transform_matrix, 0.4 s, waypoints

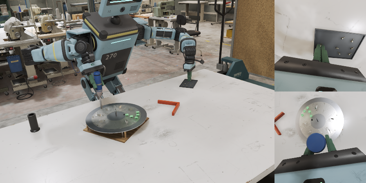R 467 -400 192, 50 0 -87, 0 -100 0, 34. L 497 340 15, 1 0 -100, 28 -96 1, 2. Base. Camera 1489 -1026 645, -69 60 -39, 67 74 -6
right matrix: 0.866 -0.002 0.500 0.467 -0.003 -1.000 0.001 -0.400 0.500 -0.002 -0.866 0.192; gripper: 0.034
left matrix: 0.959 0.284 0.006 0.497 0.284 -0.959 -0.004 0.340 0.005 0.006 -1.000 0.015; gripper: 0.002
base: 0.000 0.000 0.000

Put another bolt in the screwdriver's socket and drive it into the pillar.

right matrix: 0.866 -0.004 0.501 0.467 -0.005 -1.000 -0.001 -0.401 0.501 -0.001 -0.866 0.194; gripper: 0.000
left matrix: 0.959 0.284 0.006 0.496 0.284 -0.959 -0.004 0.340 0.004 0.006 -1.000 0.015; gripper: 0.000
